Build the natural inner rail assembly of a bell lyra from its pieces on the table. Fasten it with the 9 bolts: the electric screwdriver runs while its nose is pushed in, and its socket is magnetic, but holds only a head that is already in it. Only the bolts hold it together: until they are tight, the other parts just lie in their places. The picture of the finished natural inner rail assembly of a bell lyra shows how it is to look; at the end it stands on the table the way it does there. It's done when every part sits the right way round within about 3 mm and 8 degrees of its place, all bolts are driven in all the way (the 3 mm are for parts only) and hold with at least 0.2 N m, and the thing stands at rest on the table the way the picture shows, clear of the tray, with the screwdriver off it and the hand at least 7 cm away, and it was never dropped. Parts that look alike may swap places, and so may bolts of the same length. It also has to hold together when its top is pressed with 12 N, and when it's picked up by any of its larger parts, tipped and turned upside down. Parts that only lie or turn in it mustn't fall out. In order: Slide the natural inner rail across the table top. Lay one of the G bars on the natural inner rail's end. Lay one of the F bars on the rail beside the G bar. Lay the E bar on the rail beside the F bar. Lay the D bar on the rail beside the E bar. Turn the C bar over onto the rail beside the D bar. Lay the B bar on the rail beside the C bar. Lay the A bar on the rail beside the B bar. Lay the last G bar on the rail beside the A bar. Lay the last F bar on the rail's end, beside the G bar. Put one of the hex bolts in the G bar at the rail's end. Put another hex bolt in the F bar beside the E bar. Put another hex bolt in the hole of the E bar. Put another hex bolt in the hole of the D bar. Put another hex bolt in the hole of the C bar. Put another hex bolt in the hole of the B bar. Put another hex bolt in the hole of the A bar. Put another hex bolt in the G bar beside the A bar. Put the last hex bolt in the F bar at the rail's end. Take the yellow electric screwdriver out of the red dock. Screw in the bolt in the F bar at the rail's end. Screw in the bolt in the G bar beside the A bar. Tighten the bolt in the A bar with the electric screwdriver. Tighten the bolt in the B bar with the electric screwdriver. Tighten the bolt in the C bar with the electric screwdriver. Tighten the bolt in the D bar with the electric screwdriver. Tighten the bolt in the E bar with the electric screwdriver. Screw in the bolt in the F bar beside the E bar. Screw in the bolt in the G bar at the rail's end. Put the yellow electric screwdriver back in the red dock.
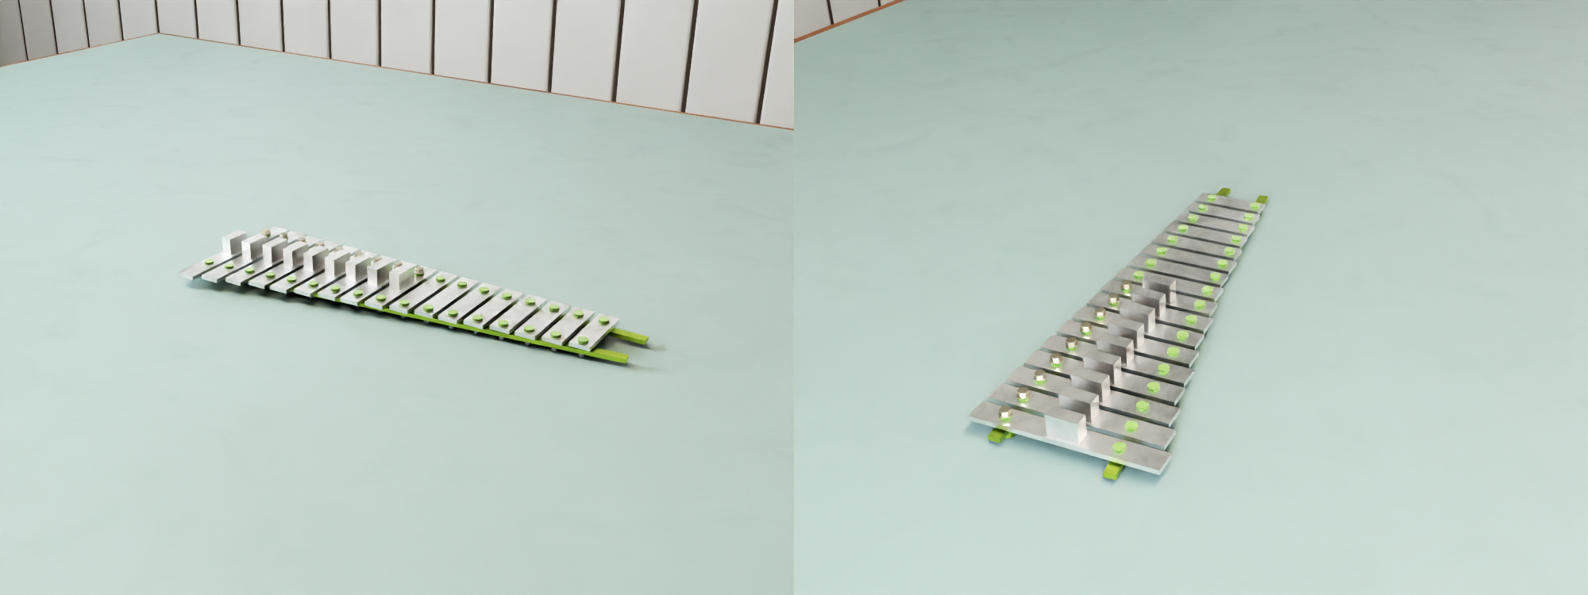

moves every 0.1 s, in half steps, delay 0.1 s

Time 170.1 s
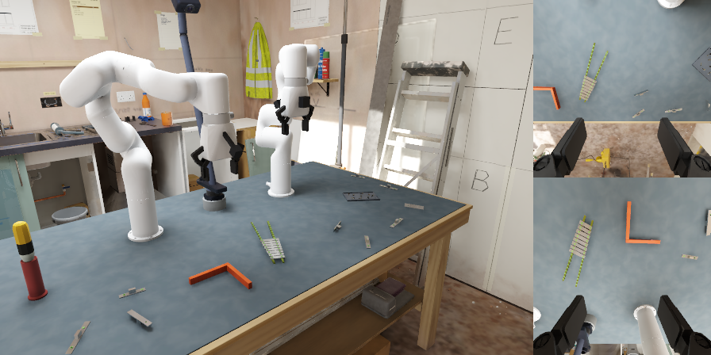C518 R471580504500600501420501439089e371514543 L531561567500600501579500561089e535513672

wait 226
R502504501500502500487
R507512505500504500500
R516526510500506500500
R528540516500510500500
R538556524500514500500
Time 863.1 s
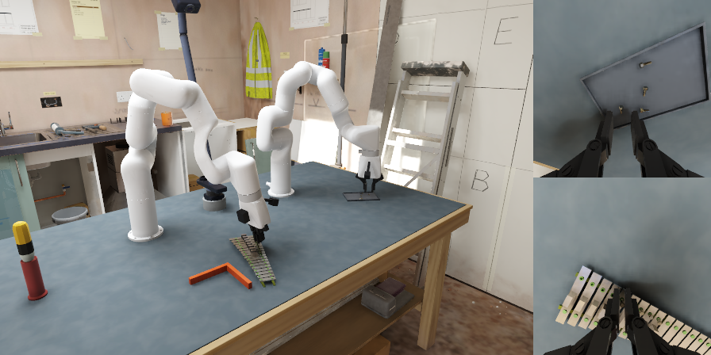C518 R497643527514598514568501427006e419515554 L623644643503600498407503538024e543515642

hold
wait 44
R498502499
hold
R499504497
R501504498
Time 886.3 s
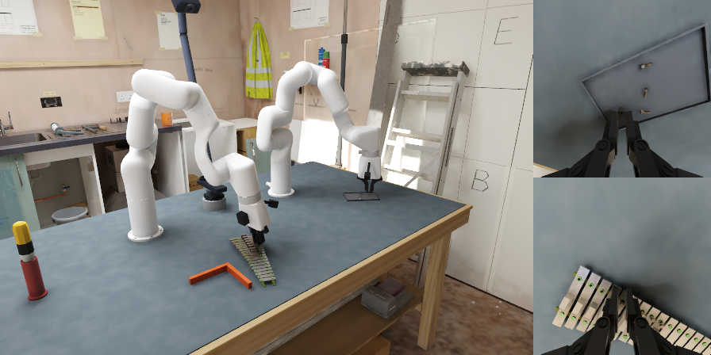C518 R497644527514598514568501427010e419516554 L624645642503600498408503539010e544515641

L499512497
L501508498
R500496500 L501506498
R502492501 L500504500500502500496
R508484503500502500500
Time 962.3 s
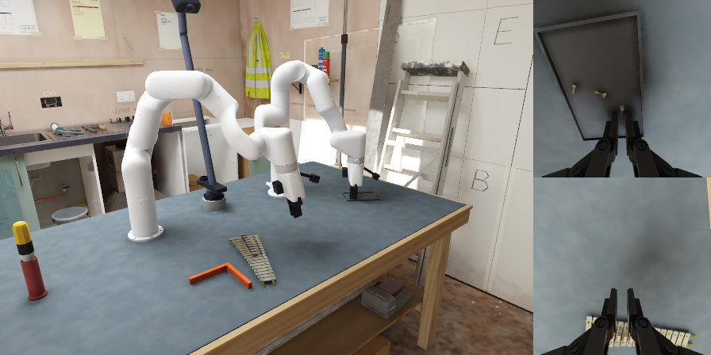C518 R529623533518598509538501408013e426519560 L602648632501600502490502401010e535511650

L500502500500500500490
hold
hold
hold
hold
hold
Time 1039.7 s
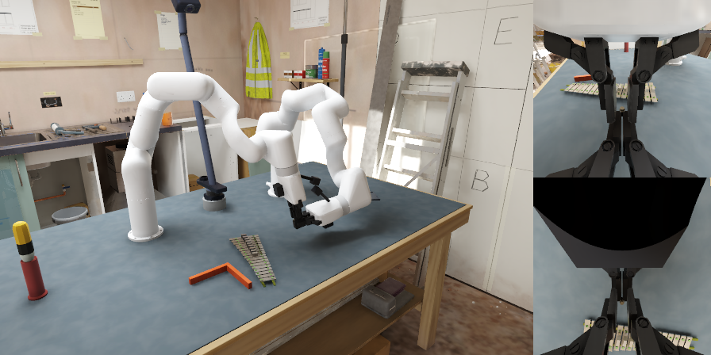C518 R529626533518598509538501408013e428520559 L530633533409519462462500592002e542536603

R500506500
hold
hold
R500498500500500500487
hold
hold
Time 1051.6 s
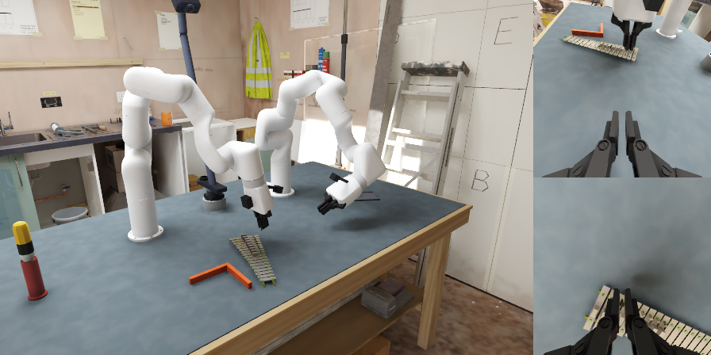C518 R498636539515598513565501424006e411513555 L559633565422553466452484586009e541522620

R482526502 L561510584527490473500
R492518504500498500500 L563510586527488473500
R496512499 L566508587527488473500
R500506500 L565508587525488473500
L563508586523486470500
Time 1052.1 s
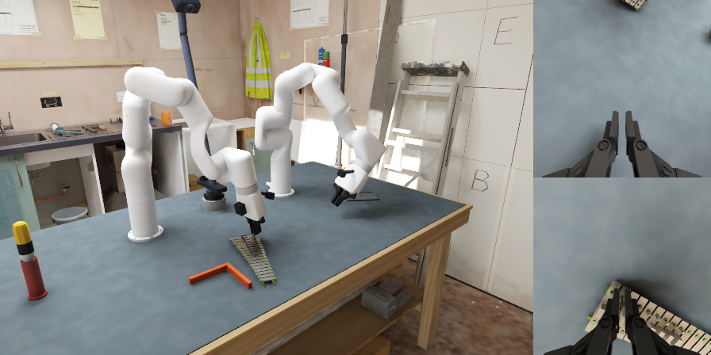C518 R494642539514598514568501427006e413513555 L577635589441577474438478575009e537516632

L562510588523484470500
L563508586523484472500
L563508586521484471500
L566508587520484469500
L566508587520482469500
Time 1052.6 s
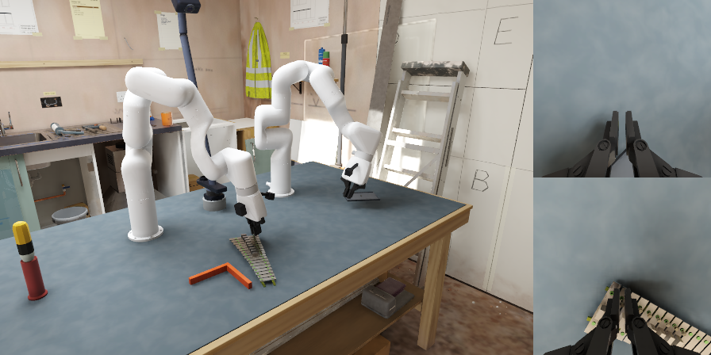C518 R494642539514598514568501427006e413513555 L594638613468593484421483559009e535512647

L567506586517482470500
L563510584515482469500
L556512575515484471500
L545514559512488479500
L535514544508492484500e509504469
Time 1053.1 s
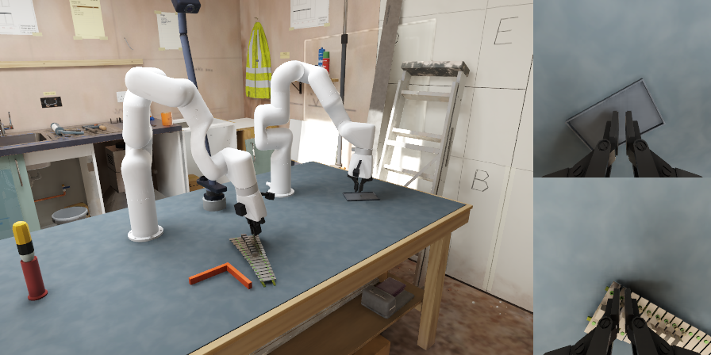C518 R494642539514598514568501427006e413513555 L611640635495600495410498544009e535511651

L520516526504494489500
L510514514503496492500
L504510506
hold
hold
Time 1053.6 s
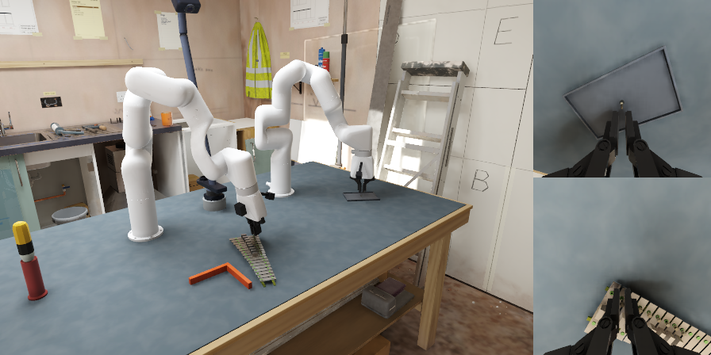C518 R494642539514598514568501427006e413513555 L614644641502600498409503541009e537512645

hold
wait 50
R499502502
R499504502
hold
R500504500
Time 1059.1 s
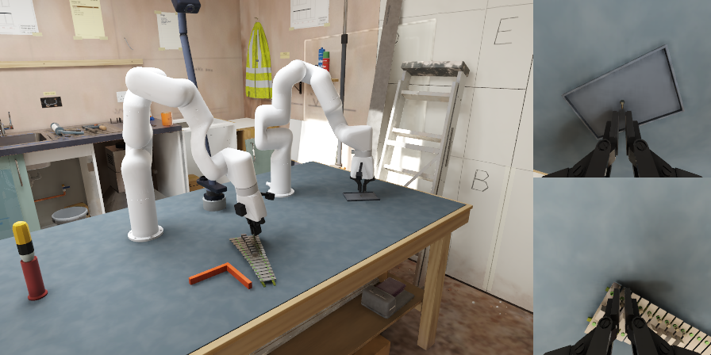C518 R494642539514598514568501427006e413513556 L615644640502600498409503541009e537512645

R500504500
hold
R500502500
hold
hold
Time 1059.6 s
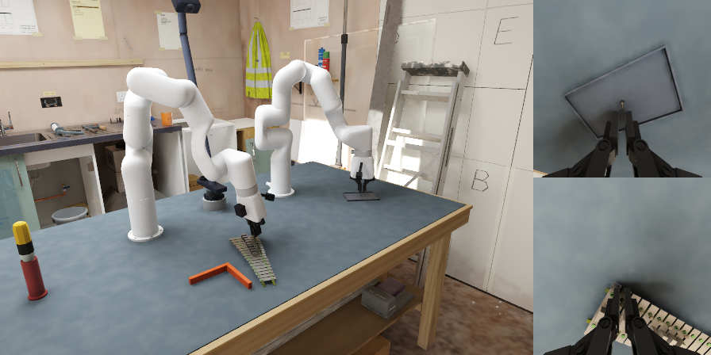C518 R494643540514598514568501427006e414514556 L615644640502600498409503541009e537512645

hold
hold
hold
hold
hold
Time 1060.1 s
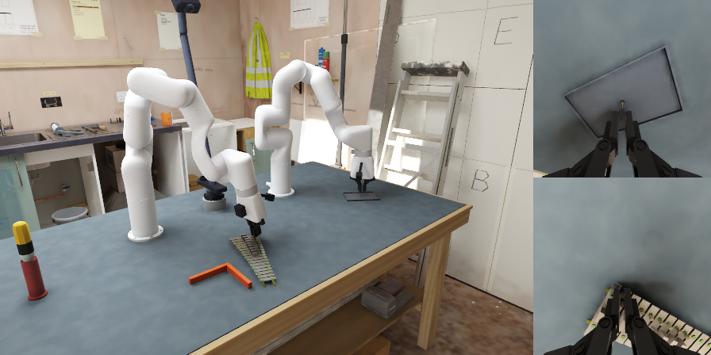C518 R494643540514598514568501427006e414514556 L615644640502600498409503541009e537512645

hold
hold
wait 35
R498500499
R498502499
hold
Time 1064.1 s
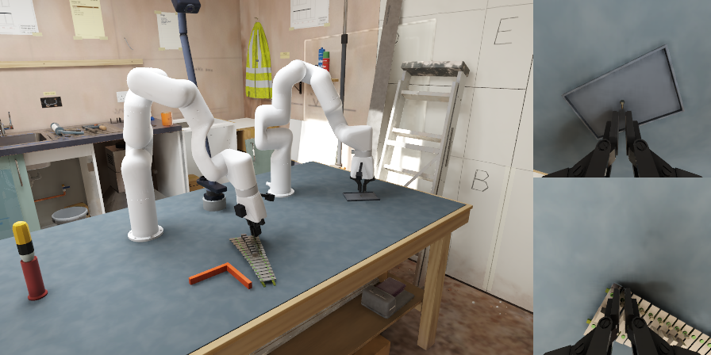C518 R494643539514598514568501427006e414514556 L615644640502600498409503541009e537512645

R500504500
R501504498
R500506500
hold
hold
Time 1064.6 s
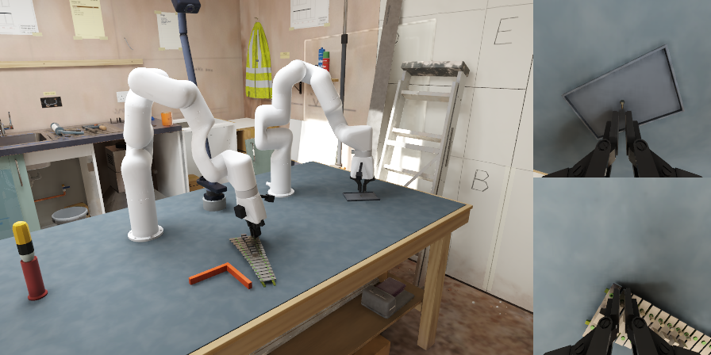C518 R494644539514598514568501427006e415514556 L615644640502600498409503541009e537512645

R500502500
hold
hold
hold
hold
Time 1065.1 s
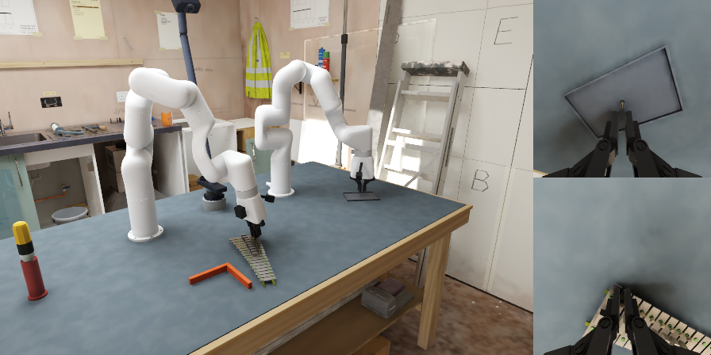C518 R494644539514598514568501427006e415514556 L615644640502600498409503541009e537512645

hold
hold
hold
hold
hold
hold
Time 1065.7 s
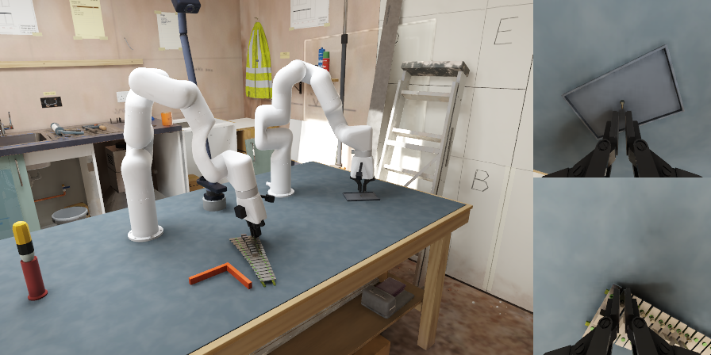C518 R494644539514598514568501427006e415514556 L615644640502600498409503541009e537512645

hold
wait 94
L500504500
R500500500500500500514 L500510500
R500500500500500500504 L500512500
L501512503
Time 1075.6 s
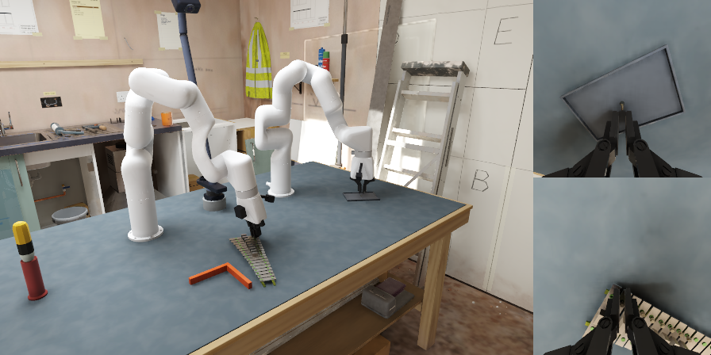C518 R494644539514598514568501427009e415514556 L614645640502600498409503541009e538513642

L500512500
L500510500
L500506500
R500498500 L502504501500500500491
R500496500
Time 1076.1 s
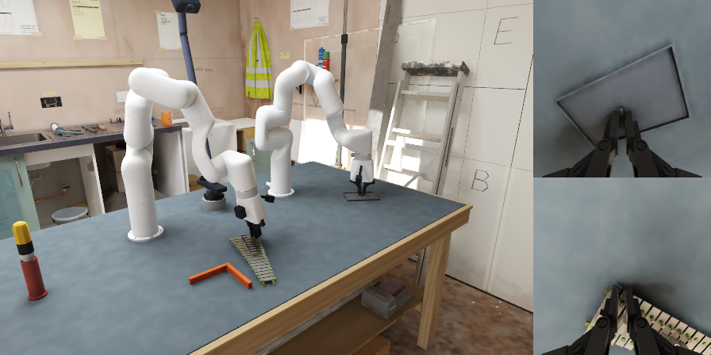C518 R494644539514598514568501427010e415514556 L615647641502600498409503541009e540514640

R503490499
R511484500500502500500 L501502498
R525476496500506500503
R538468495500512500500
R554462492500516500500
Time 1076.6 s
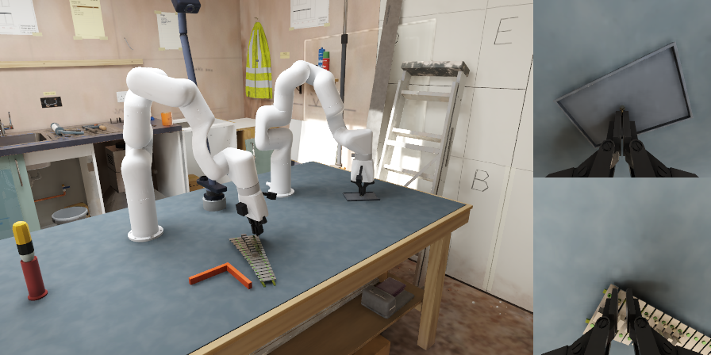C518 R497640539514598513565501424010e414514556 L615648640502600498409503541002e540514639

R572458490502520501500
R579456488502524501500e533512516
R581456487500524500500
R581458488500522500500
R568464488500520500500
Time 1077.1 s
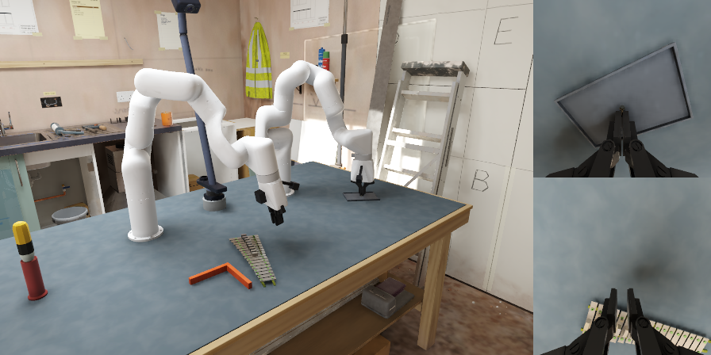C518 R518628536517598511548501412013e422517559 L615648640502600498409503541002e540514639

R553474489501516498500
R536482494501510498500
R521490495500506500500
R511494498
hold
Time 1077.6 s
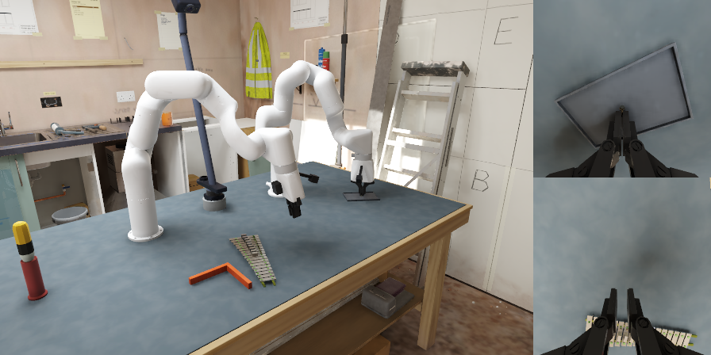C518 R529623534518598509538501408013e427519560 L615648640502600498409503541002e540514639

hold
hold
hold
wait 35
L498496499
L498488499
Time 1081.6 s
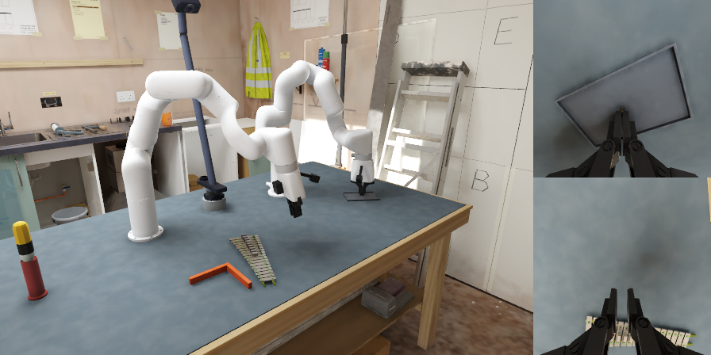C518 R529623533518598509538501408013e427519560 L615647640502600498409503541002e540514640

L499476496
L493470489499502504500
L482470474497506509500
L470472459495508515500
L459478443493512521500
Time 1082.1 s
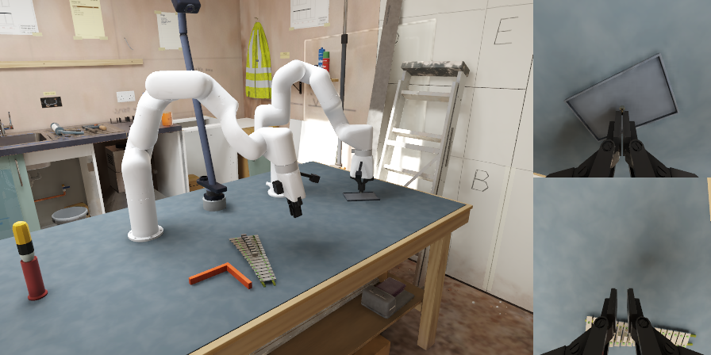C518 R529623533518598509538501408013e426519560 L612641636498600496410500544002e535511652

L448484431489516526500
L438490418485518531500
L437496416483518530500
L436498411481518529500
L437498414481516529500e505512432
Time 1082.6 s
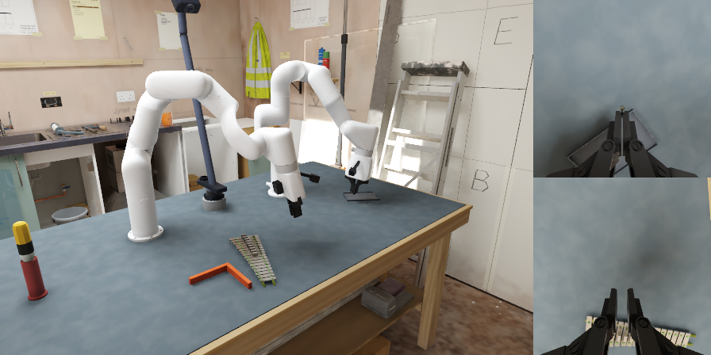C518 R529623534518598509538501408013e426519560 L596638616472595487420485558002e535512646

L435498413478516531500
L435496413478516531500
L434498411477518530500
L437500409475516527500
L436498411475514529500
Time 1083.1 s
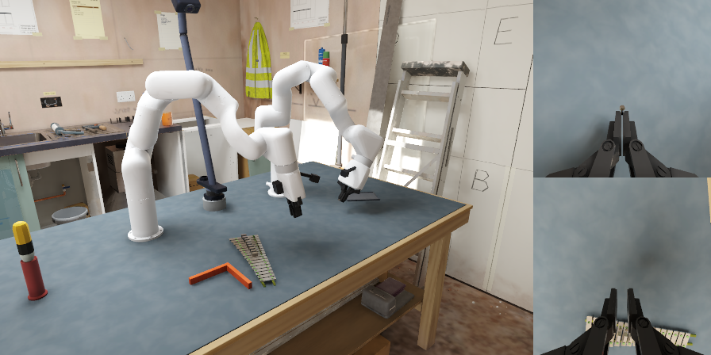C518 R529623533518598509538501408013e426519560 L579637592445580477436478573002e537516630

L434496411475512529500
L435498409473512529500e513530445
L437498409471512528500
L437498409471510528500
L438498412472508526500
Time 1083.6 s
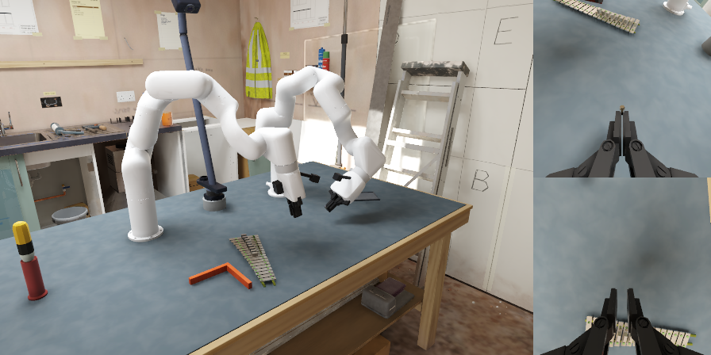C518 R529623533518598509538501408013e426519560 L561636568424557469452482586002e541524616

L434498411471508528500
L440498413472506526500e514544454
L439498415472504524500
L437498422474504520500
L444498436479500516500
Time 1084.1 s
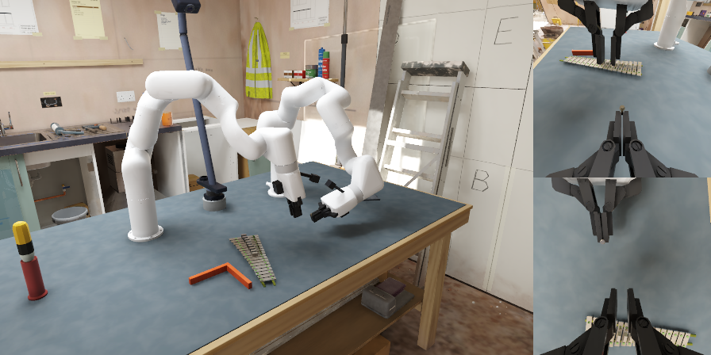C518 R529623534518598509538501408013e426519560 L543634544411529465462494592002e544535605

L448498450487500512500
L455500465491498507500
L462500476494498504500
L477500487
L486498493
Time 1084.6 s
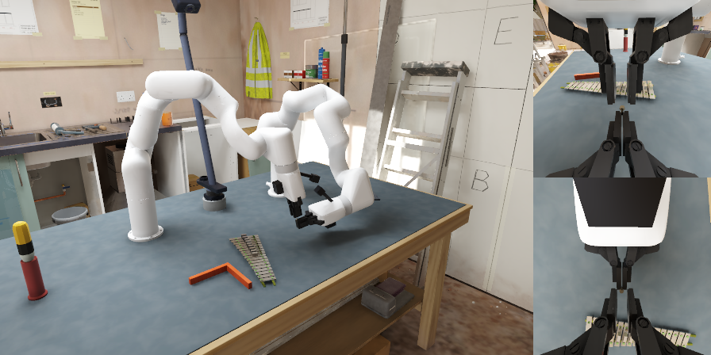C518 R529623533518598509538501408013e426519560 L531634534409518463462500593002e543537603

hold
hold
hold
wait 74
R502502501
R502508501
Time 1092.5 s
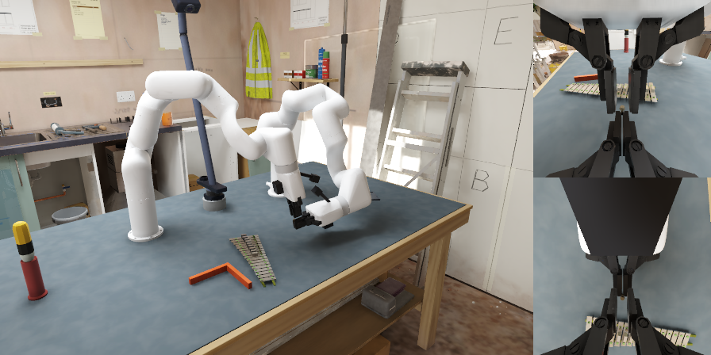C518 R529623534518598509538501408013e427519560 L530634533409518462462500592002e543537603

R500512500
R500512500
R500510500
R500510500
hold
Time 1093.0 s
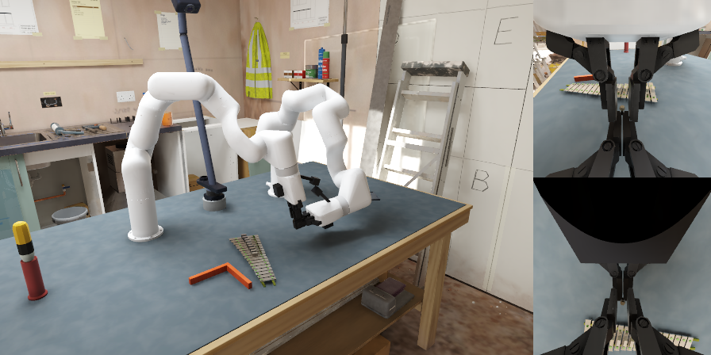C518 R529626534518598509538501408013e428520560 L530634533409518462462500592002e543537603

R500502500
R500500500
R500500500500500500487
hold
hold
hold
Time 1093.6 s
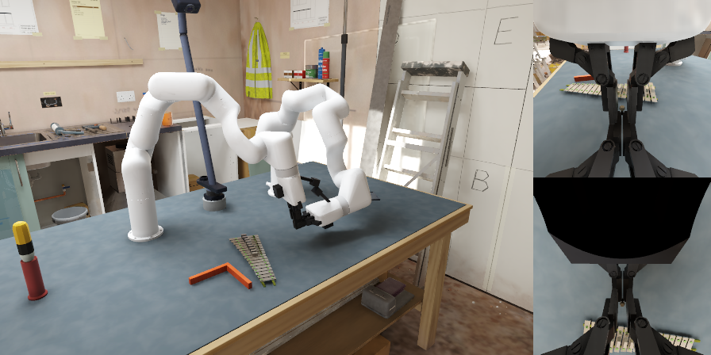C518 R529626534518598509538501408006e428520560 L530634533409518462462500592002e543537603

R500500500
hold
hold
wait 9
L500500500500500500514
L500500500500500500506
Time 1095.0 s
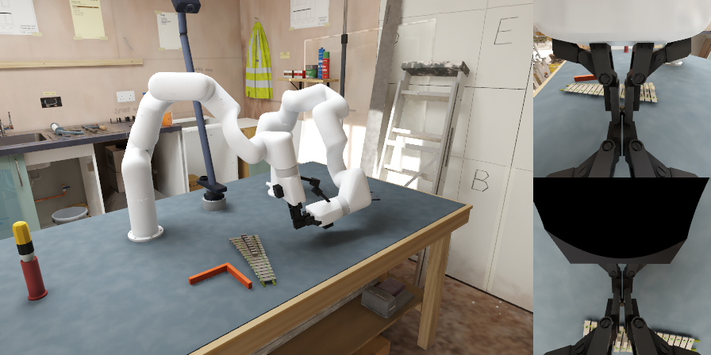C518 R529626534518598509538501408005e428520560 L530634533409518462462500592002e543537603

hold
hold
hold
hold
hold
hold
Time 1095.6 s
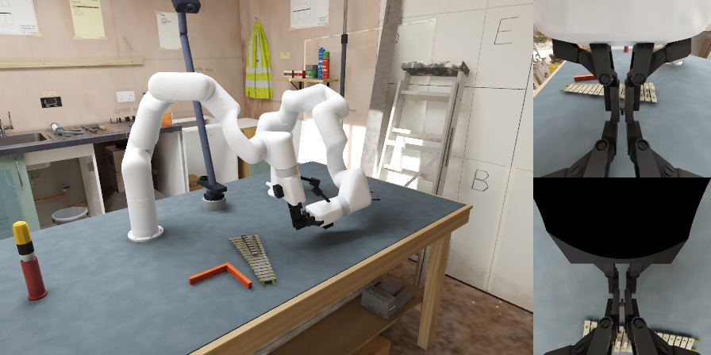C518 R529626534518598509538501408005e428520560 L530634533409518462462500592012e543537603

hold
L508500503e498504495
L519502507
L534502512
L541502517
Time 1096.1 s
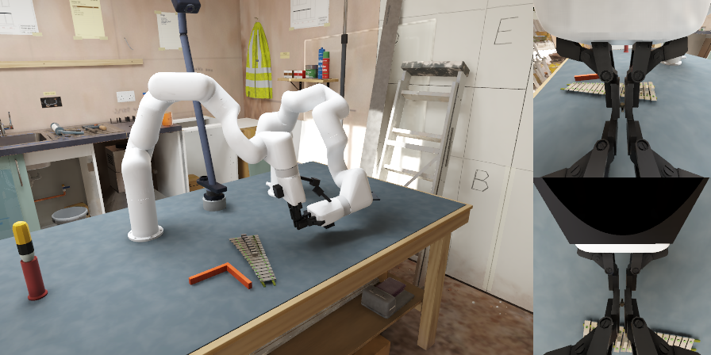C518 R529626534518598509538501408005e428520560 L533634534409518462462500592012e544538602

L536502513
L522502510
L511502506
hold
hold
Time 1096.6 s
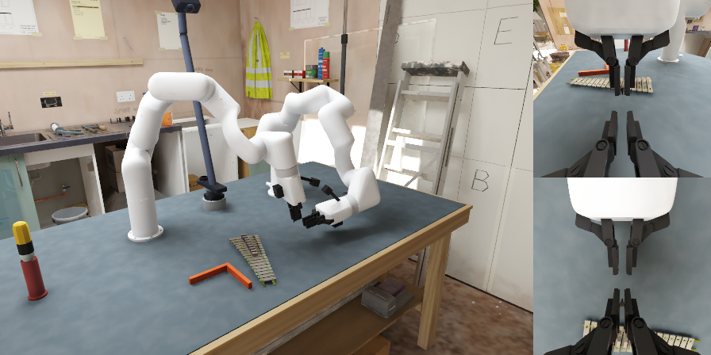C518 R529626534518598509538501408005e428520560 L540635537409518462462500592012e547539602

hold
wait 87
R497500501 L502496501
R489502502500498500500 L511486504
R476506506500494500500 L523476508
R458512510500488500500 L528472510
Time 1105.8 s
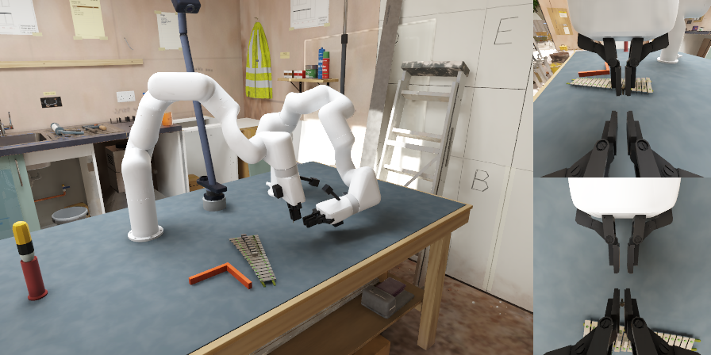C518 R527626534518598509539501408005e427519560 L541632538409518462462500592012e547538604

R443518518500482500500 L523474508
R427520521500478500500 L513484505
R414524527500476500500 L505496504
R410526525501476498500
R415530523500476500500 L500500500
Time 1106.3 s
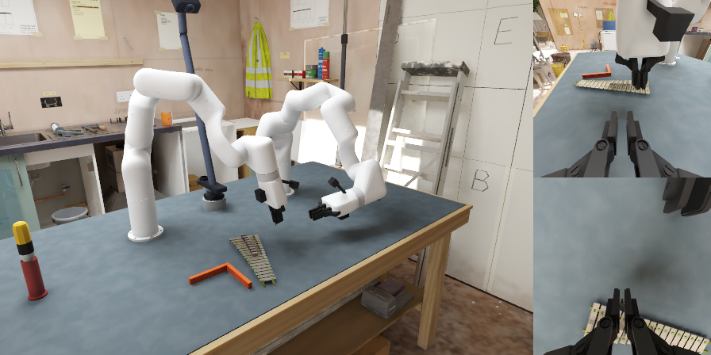C518 R508632539517598513556501417005e413514556 L545628539409518462462500592012e548536606

R433528516500480500500
R448528513502484501500
R469526510500490500500
R483524507500496500500
R493518502
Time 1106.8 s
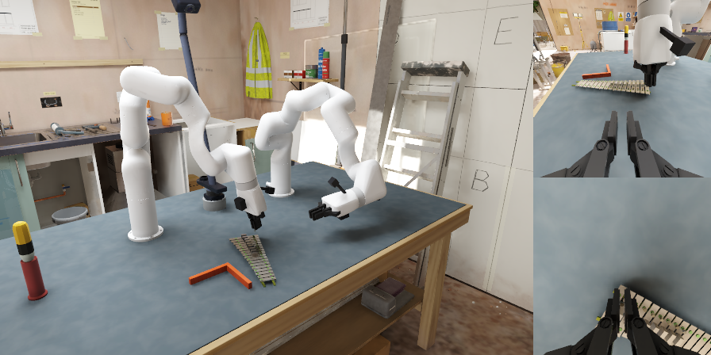C518 R494639544515598515568501427005e409512555 L545628539409518462462500592012e548536605

R496514499
hold
hold
R500500500
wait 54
R500502500
hold
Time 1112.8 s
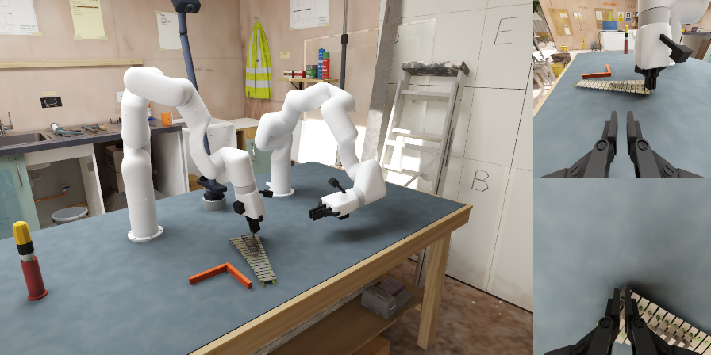C518 R493642544515598515568501427005e411513556 L545628539409518462462500592012e548536605

R500504500
hold
R500504500
R500504500
hold
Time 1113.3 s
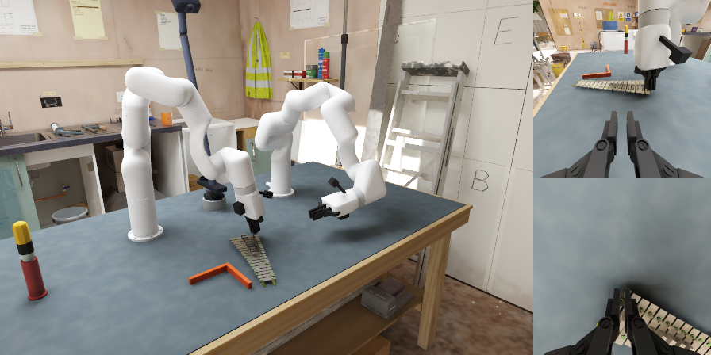C518 R493643544515598515568501427005e412513556 L545628539409518462462500592012e548536606

R500502500
hold
hold
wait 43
R499500497
hold
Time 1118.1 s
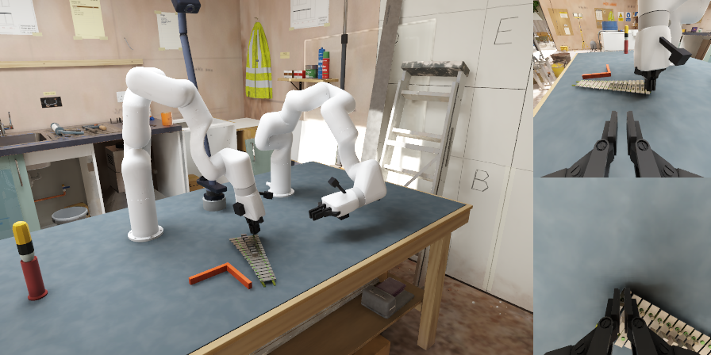C518 R493643544515598515568501427005e412513556 L545628539409518462462500592012e548536605

hold
R500502500
R500504500
R500504500
R501504498
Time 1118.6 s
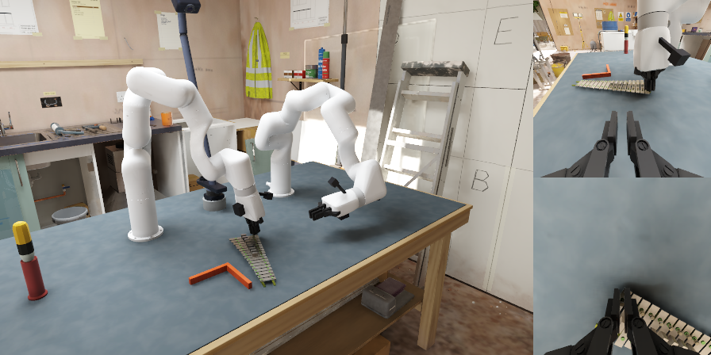C518 R493644543515598515568501427005e413513556 L545628539409518462462500592012e548536605

R500504500
hold
hold
hold
hold
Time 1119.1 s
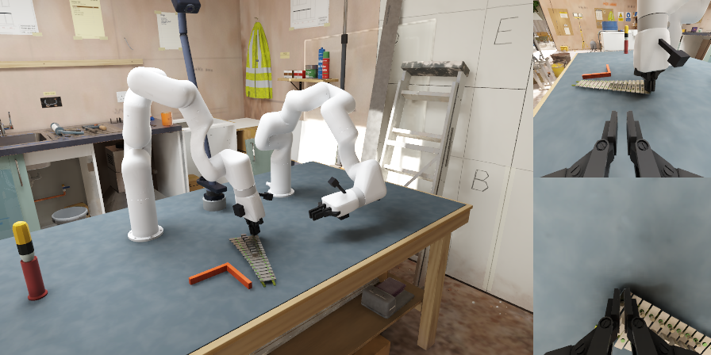C518 R493644543515598515568501427005e413513557 L545628539409518462462500592012e548536606

hold
hold
hold
hold
hold
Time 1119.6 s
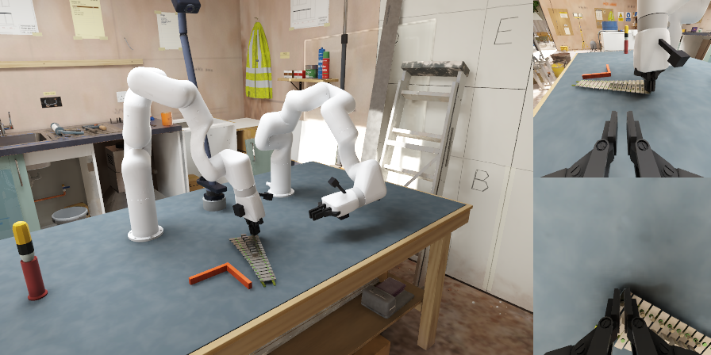C518 R493644543515598515568501427005e413513557 L545628539409518462462500592012e548536605

hold
hold
hold
hold
hold
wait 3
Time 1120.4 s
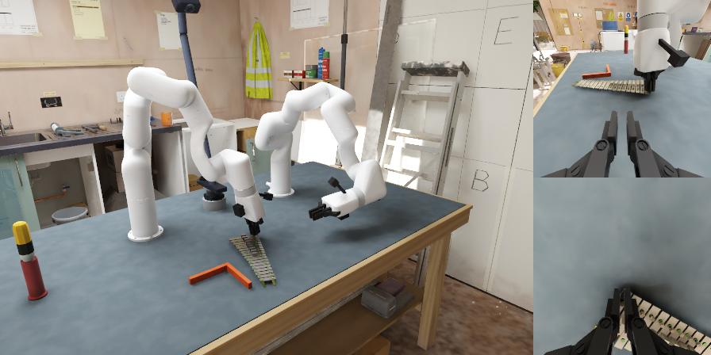C518 R493644543515598515568501427005e413513557 L545628539409518462462500592012e548536605

hold
hold
hold
hold
hold
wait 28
